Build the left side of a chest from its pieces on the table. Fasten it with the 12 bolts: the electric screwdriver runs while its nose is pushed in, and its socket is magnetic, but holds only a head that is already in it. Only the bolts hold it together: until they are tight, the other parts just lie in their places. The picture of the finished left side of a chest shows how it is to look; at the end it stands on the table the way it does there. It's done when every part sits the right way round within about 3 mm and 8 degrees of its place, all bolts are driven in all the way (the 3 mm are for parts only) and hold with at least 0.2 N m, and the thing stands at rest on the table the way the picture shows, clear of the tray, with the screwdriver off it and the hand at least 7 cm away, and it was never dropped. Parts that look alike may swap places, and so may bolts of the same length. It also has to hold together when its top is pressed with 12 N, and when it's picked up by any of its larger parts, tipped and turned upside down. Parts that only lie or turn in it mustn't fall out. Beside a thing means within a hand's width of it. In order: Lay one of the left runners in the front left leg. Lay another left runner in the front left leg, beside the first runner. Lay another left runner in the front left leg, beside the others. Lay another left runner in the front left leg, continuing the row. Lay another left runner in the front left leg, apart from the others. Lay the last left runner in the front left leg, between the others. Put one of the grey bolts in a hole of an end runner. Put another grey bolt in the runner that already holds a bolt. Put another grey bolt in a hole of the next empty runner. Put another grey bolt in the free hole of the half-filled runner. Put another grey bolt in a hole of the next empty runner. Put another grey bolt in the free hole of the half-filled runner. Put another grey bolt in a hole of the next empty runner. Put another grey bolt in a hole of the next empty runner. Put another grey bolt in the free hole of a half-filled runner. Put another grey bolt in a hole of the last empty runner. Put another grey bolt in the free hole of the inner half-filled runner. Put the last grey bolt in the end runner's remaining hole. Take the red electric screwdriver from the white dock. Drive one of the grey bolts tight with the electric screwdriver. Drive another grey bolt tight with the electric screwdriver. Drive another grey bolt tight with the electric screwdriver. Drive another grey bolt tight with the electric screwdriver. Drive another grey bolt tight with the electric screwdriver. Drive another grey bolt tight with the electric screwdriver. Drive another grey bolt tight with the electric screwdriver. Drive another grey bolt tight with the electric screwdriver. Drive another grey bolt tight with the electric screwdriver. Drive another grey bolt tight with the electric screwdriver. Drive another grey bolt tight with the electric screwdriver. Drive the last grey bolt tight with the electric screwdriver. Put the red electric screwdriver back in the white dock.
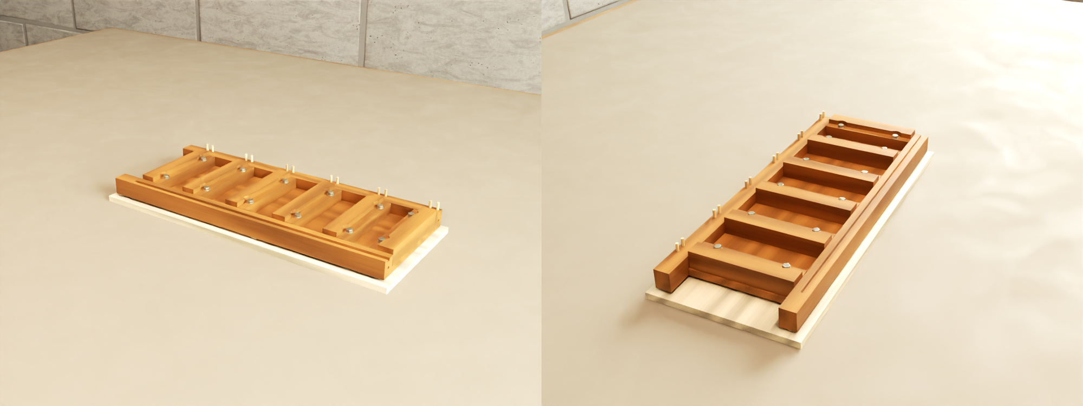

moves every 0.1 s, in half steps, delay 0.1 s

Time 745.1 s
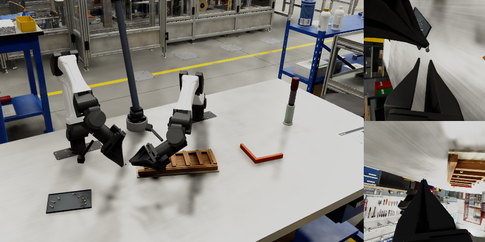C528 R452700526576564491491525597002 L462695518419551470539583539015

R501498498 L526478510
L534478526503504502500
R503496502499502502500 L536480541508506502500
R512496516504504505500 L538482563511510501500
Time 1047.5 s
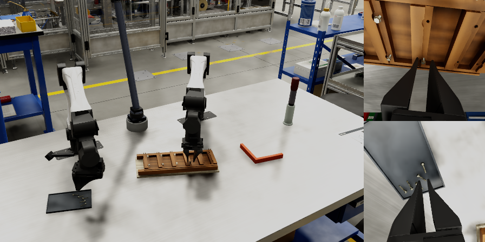C528 R415712508503600504499496600011 L517712553501599486600499504020

L496480500499500502500
L498466499
L498462499
L497462498
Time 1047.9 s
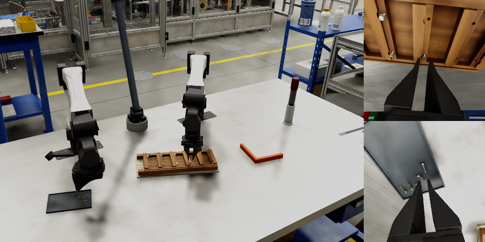C528 R415712508503600504499496600011 L517708553501599486600500504015

L496470500
L497480501
hold
L497490498497500501503
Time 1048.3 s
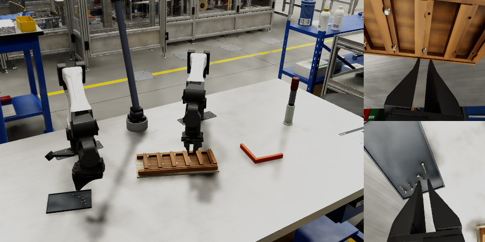C528 R415712508503600504499496600011 L517705554501599486600500504015

hold
hold
L498490499497500501495
L498490499
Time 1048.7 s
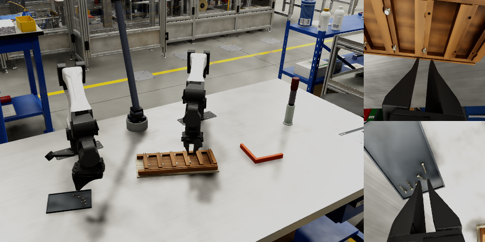C528 R415712508503600504499496600011 L517705554501599486600499504016

hold
hold
hold
hold
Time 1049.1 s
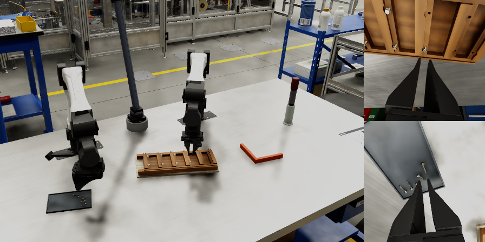C528 R415712508503600504499496600011 L517705554501599486600500504013

hold
hold
hold
hold
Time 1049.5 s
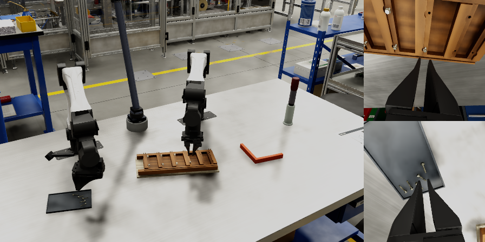C528 R415712508503600504499496600011 L517705554501599486600500504013

hold
hold
hold
hold
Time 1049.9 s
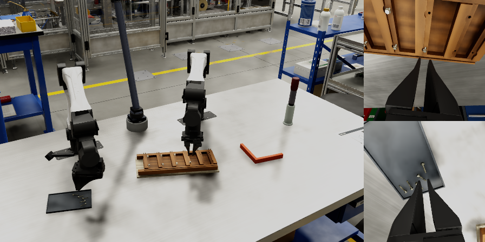C528 R415712508503600504499496600011 L517705554501599486600500504013

hold
hold
hold
hold
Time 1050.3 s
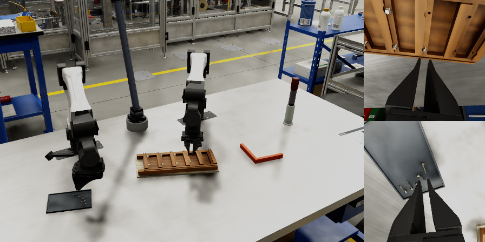C528 R415712508503600504499496600011 L517705554501599486600500504013

hold
hold
hold
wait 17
R499496502500500500503
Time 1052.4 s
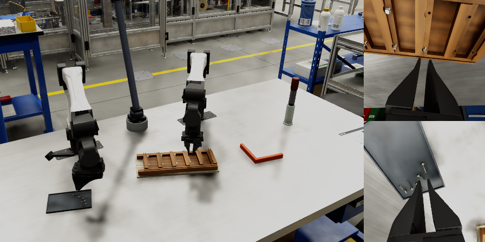C528 R415712508503600504499496600011 L517705554501599486600500504013

R495502502
R492508502500500500495
R483512502
R478512502500500500497
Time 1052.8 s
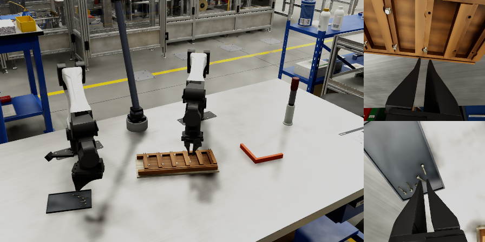C528 R414713508503600504499496600008 L517705554501599486600500504013

R479510500
R484510500
R491510500500500500500
R496510500
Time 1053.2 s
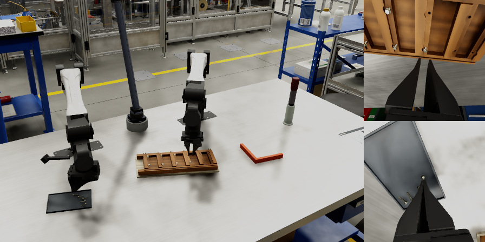C528 R410716509503600505499495600000 L517705554501599486600500504013

R498510499
R499512502
R499512502
R498512499503500499500
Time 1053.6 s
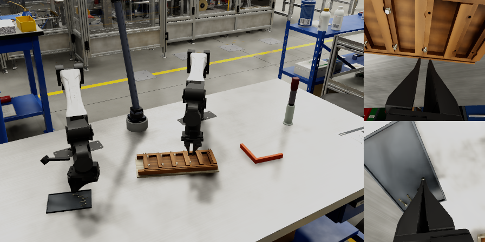C528 R410717509503600505500495600000 L517705554501599486600500504013

R499512497
R501508494
R502504488498500499500
R502504485
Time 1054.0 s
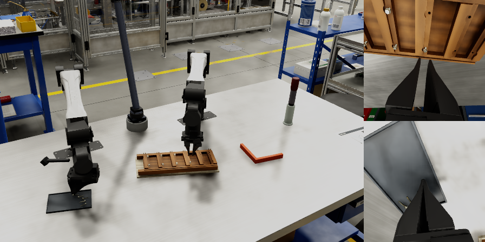C528 R410718508504600505500495600000 L517705554501599486600500504013

R501504489
R502502492
R501500494500498500500
R502494492
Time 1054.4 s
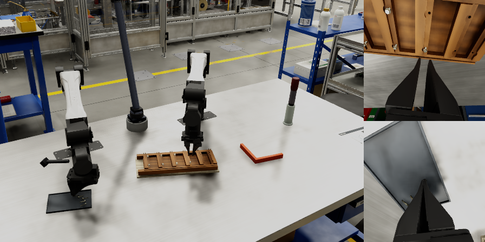C528 R410718507503600505499495600000 L517705554501599486600500504013

R501486494
R500482496498500499500
R499486497
R499488497
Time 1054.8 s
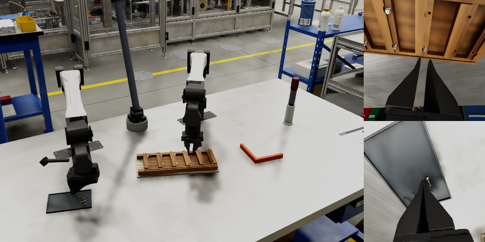C528 R411716506503600505499495600000 L517705554501599486600500504013

hold
hold
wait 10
R500492500498500499511
R510486503498496499500
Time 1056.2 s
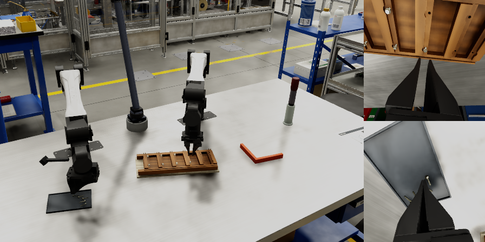C528 R411715506504600505499495600004 L517705554501599486600500504013

R525476512500488500500
R527476513499486502500
hold
hold
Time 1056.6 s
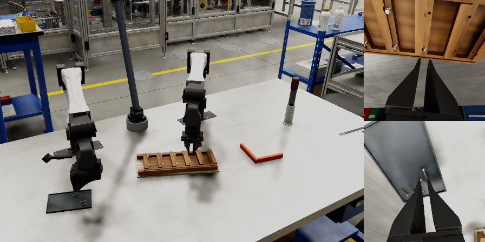C528 R415712508503600505493495600011 L517705554501599486600500504013

hold
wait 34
R500494500500498500503
R497500501
R494508499500500500496
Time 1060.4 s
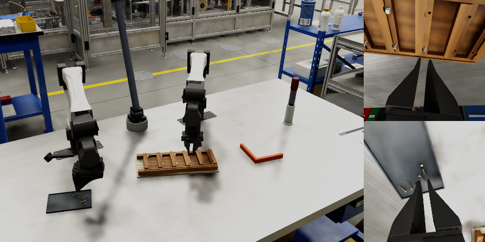C528 R415712508503600505492495600014 L517705554501599486600500504013

R487514499
R480518498502500501497
R479518500503500499500
R484516500503500499497
